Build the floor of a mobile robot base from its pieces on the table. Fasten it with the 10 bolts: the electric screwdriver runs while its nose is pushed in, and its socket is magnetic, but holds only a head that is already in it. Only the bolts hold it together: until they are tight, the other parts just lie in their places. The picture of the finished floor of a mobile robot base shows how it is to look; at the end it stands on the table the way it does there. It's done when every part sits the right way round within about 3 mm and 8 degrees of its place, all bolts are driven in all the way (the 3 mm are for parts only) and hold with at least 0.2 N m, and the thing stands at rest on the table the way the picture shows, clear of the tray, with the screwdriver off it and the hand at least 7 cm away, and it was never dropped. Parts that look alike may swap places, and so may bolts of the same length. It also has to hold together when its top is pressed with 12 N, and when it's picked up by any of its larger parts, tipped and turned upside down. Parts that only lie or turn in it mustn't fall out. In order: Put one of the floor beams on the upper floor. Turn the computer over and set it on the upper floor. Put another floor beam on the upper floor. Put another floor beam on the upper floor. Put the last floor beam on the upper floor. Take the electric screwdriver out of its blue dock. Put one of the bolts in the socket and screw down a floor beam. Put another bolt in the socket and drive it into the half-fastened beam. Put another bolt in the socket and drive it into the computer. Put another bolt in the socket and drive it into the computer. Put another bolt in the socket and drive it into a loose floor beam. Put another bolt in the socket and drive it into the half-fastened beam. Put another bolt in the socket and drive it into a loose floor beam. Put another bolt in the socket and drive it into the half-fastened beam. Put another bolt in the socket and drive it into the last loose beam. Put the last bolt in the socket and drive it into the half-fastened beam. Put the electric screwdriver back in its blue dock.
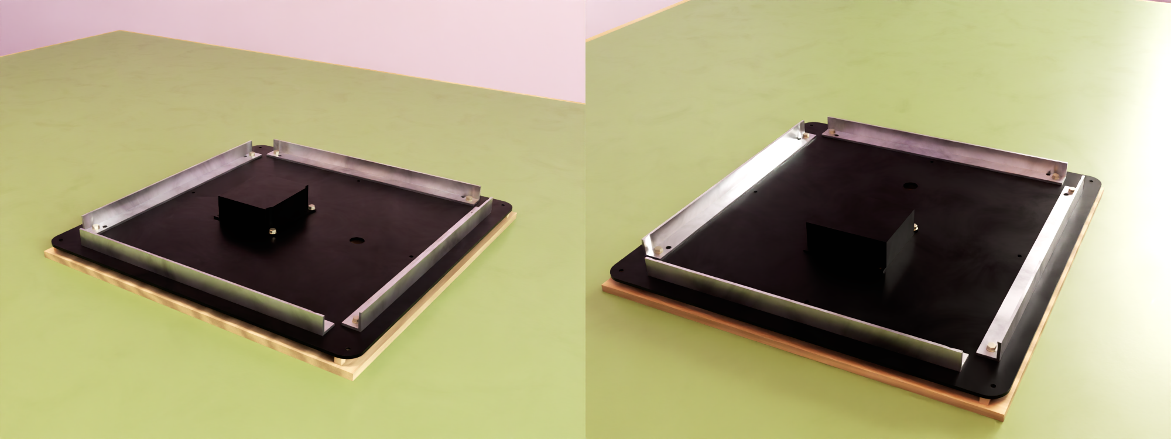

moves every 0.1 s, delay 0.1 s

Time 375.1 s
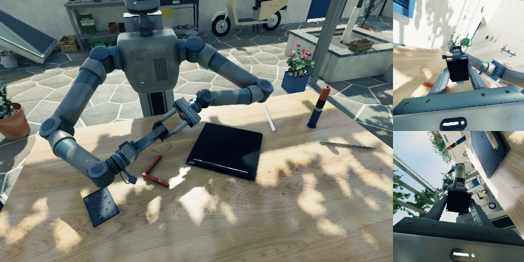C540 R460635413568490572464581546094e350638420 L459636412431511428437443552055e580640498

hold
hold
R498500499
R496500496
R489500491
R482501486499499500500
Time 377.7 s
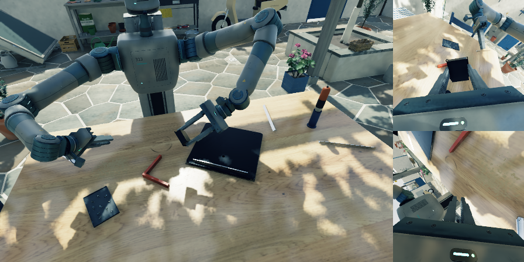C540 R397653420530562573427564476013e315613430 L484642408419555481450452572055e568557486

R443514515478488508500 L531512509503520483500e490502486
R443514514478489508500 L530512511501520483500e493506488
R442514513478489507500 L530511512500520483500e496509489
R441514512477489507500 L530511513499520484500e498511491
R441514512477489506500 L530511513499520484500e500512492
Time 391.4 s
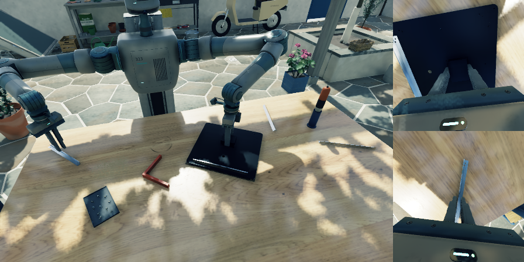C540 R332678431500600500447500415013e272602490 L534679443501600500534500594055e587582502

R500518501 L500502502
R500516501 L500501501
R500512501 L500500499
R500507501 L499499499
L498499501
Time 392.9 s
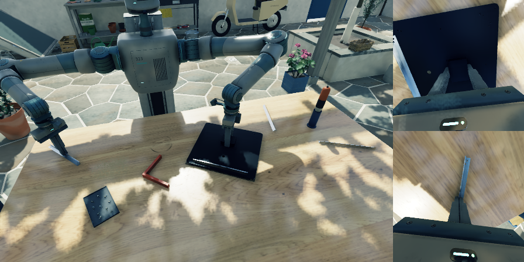C540 R332685431500600500447500415001e272603489 L534680443501600500534499594055e587583502

hold
hold
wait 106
L499502501500500499525
hold
hold
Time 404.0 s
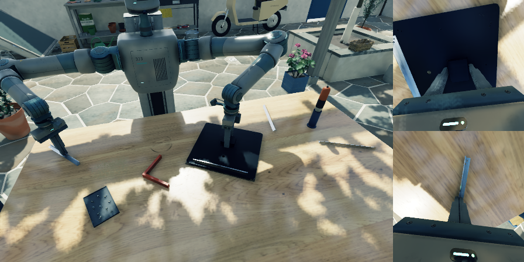C540 R332685431500600500447500415001e272603489 L533681443501600500533500594080e587583501

hold
R500498501 L501497501
R500495501 L501494501
R500490501 L502488501
R501482501 L503479501
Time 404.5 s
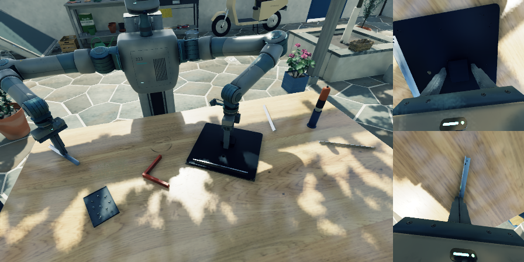C540 R332684431500600500447500415001e272603490 L534680443502600500533499594080e587583502

R503474500500499500500 L507471502
R509468498500497500500 L516463503e505485519
R519467495500494500500 L527459506
R533471491500491500500 L541457510
R547477487500488500500 L549460513
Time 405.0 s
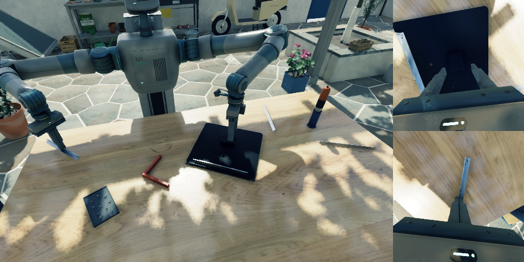C540 R337672430500600500452500412001e273603486 L541665445502600500533500594080e590578511

R559484485500485501500 L550465514e513499542
R566488484500482500500e532507429 L543472512
R568491485500481500500 L532480509
R568492487500481500500 L521486506
R569493489500481500500 L511492504
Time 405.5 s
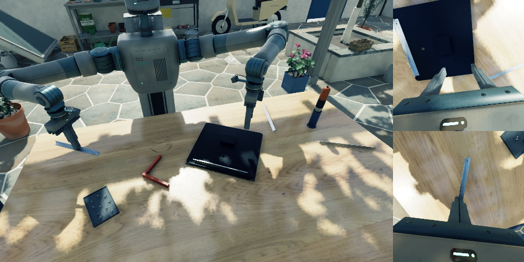C540 R363667423499600500474500403001e286606459 L557654449501600500533500594080e594578525

R569494491500481500500
R569494493500481499500
R569495494499481499500e556502445
R569495494499481499500
R568496495499480499500
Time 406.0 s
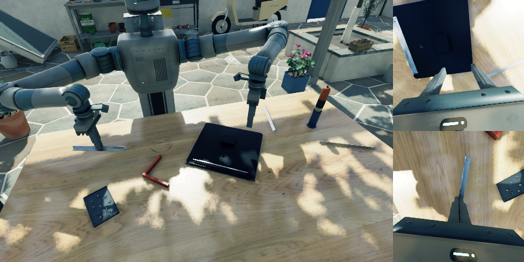C540 R391665420499600500501500400001e309607434 L559653449502600500533499594080e594578526

R567497497500480499500
R566497499500481499500
R565496501500481500500e564498466
R564496503500481500500 Le499501498
R564497504500481499500e565497474
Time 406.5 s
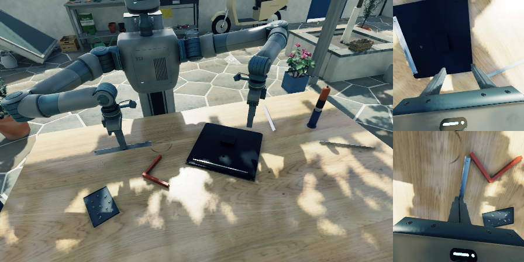C540 R419664420499600500529500404001e335607419 L559653449502600500533499594080e594577526

R565498505500481499500 Le499503498
R566497506499481499500
R565497508499481499500
R564500511500481499500
R562500513500481499500
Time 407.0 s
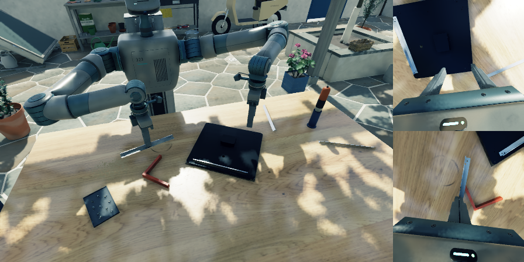C540 R446664422500600500553500415001e363606412 L559654449502600500533499594080e594578526

R561500515500481499500
R560501517499481499500
R561502518499481499500
R561502519500480499500
R561502521500480499500
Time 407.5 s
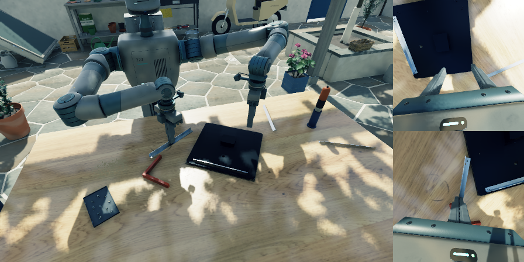C540 R474665430500600500576500435001e389606412 L559654449502600500533499594080e594578526

R561501523500481499500
R560502526500481499500
R558503527500482499500
R553506527499483499500
R546511524499485499500
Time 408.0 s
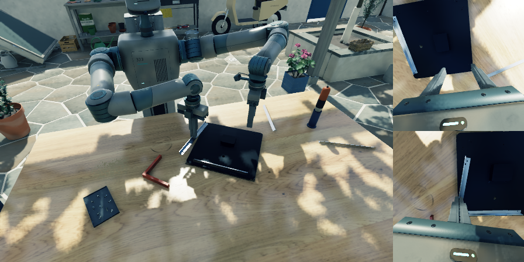C540 R496666439500600501589501455001e414606418 L559654449502600500533499594080e594578526

R535516520499488499500
R524521514500492499500
R513523509500495499500
R506522505
R501518502
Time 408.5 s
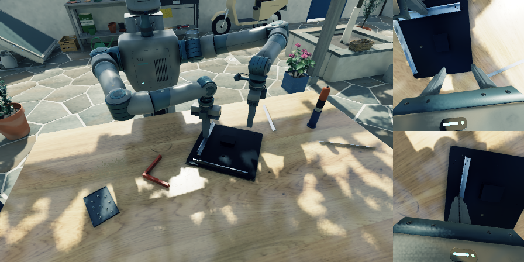C540 R506674445500600500594500466001e424610423 L559654449502600500533499594080e594578526

R499511501
R499505500
hold
hold
hold
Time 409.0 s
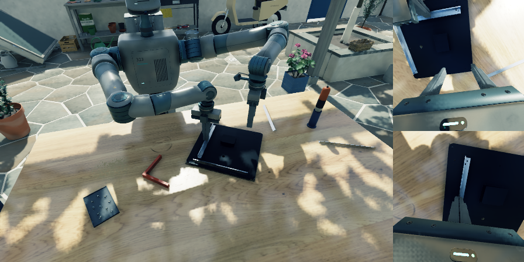C540 R506678445500600500594500466001e424612423 L559654449502600500533499594080e594578526

hold
R499499501
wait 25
R498499501
R495500502
R490500504
R485502506
R481502507
R481503507
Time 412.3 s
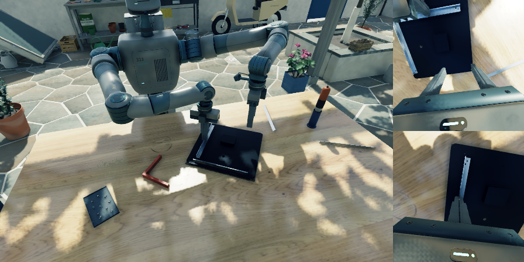C540 R503678446500600500594500466001e421613421 L559654449502600500533499594080e594578526

R483503506
R488503504
hold
R496501501
R498501501
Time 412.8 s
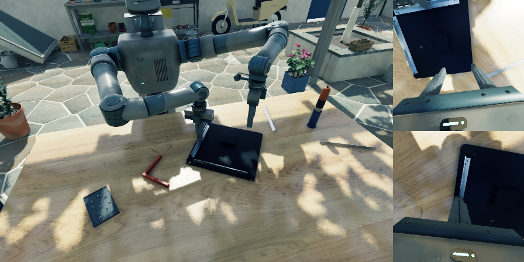C540 R498680448501600500594500466001e418614420 L559654449502600500533499594080e594578526

R498502501
R498502501
R497501502
hold
R498500501
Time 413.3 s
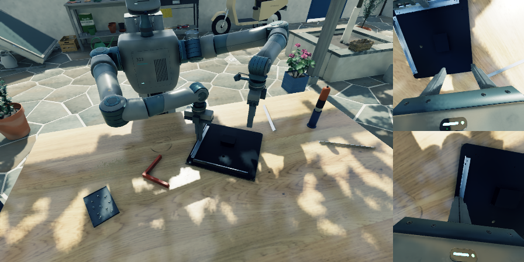C540 R498681448501600500594499466001e417615420 L559654449502600500533499594080e594578526

R499500501
R501500500
R502500499
R501500499
R499500500
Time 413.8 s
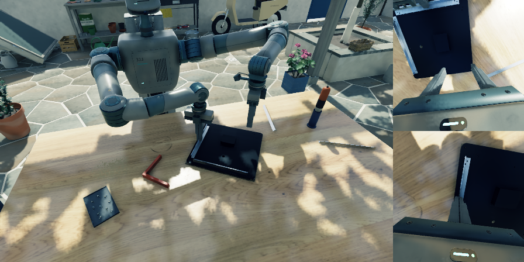C540 R498681448500600500594500466001e418615420 L559654449502600500533499594080e594578526

R498501500
R498501501
hold
R499502500
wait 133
R499502500500500500514
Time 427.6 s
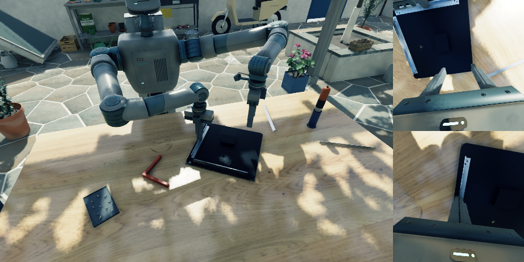C540 R498681448500600500594500466001e418615420 L559654449502600500533499594080e594578526

R499502500500500500512
hold
R499499501
R499497501 L499496501
R499493501 L498493501
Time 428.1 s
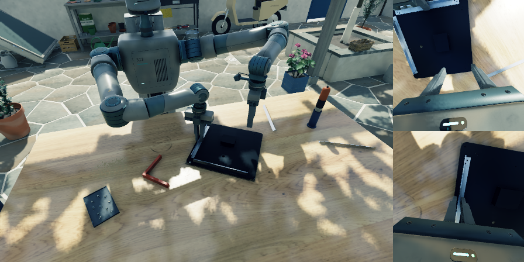C540 R498681448500600500594500466013e418615420 L559653449502600500533499594080e594578526

R499484501 L498484501
R499474501 L498474501
R500461501 L498462501
R500450502 L498451501
R499443501 L499443501e494478500
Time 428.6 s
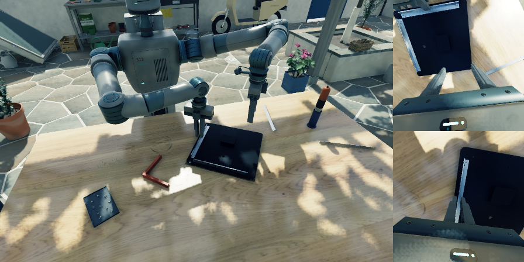C540 R498670448500600500594500466013e418608420 L559643449502600500533500594080e593574527

R497442502e502469501 L498440501
R497449501 L497442501e492475497
R497461502e501474501 L497448501
R498476501 L497459500
L498470500
